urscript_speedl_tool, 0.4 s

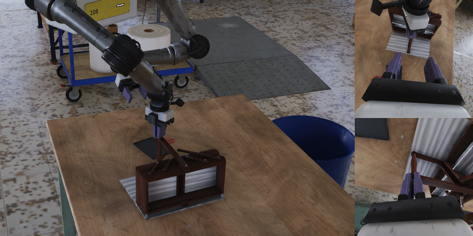R -44 993 1774, 0 100 0, 80 0 -60, 6. L -133 906 1905, 43 50 -75, -87 0 -50, 54. Base. Camera 1174, 1 46 89, 100 -2 0

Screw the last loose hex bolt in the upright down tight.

speedl(in_tool([0.002, 0.003, 0.000, 0.00, 0.00, 2.13]), a=5) # right
rq_move(255) # right
speedl(in_tool([0.000, 0.000, 0.000, 0.00, 0.00, 0.00]), a=5) # left
rq_move(108) # left
set_base([0.000, 0.000, 0.000])
